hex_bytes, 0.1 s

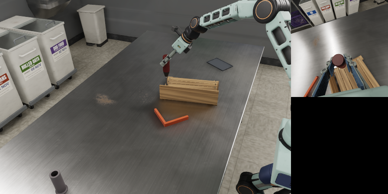R 68 661 1216, -55 79 28, 46 1 89, 36. Base. Camera 859, -4 59 80, 100 6 0

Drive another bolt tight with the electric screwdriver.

800800800800800800FFF800800800
